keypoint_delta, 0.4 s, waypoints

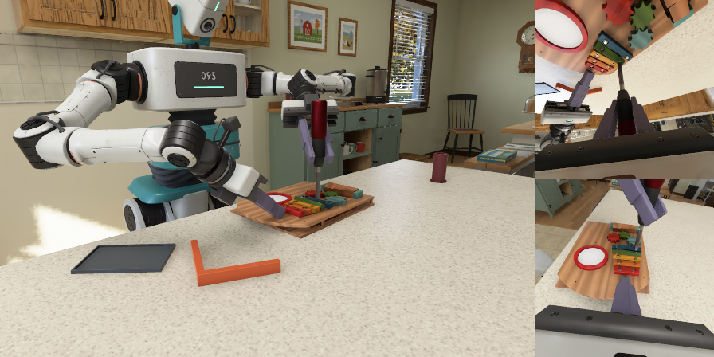R 16 243 677, 59 64 49, 64 0 -77, 0. L 109 134 712, 7 58 -81, 100 0 9, 29. Base. Camera 283, 0 25 97, 100 2 0

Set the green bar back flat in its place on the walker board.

R501502500493503503500503497 L473496527471502497529501502 B500500500
